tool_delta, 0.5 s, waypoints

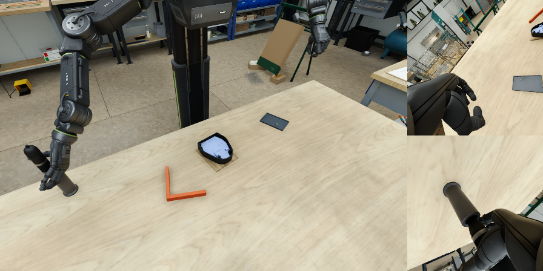R -493 487 350, -86 29 -41, 50 61 -61, 81, tips 12 -10 103, 18 89 104, 3 90 105, -10 90 102, -23 85 87. L 452 355 844, 0 100 -1, -16 1 99, 5, tips 14 -27 90, 15 -52 91, 6 -37 62, -8 -34 55, -18 -33 50. Base. Camera 617, -1 70 72, 100 1 0

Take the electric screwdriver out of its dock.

R500485410500500500500t500500501i500500500m500500500r500500500l499503499 L500500500500500500501m500500500r500500500l500500500 B500500500
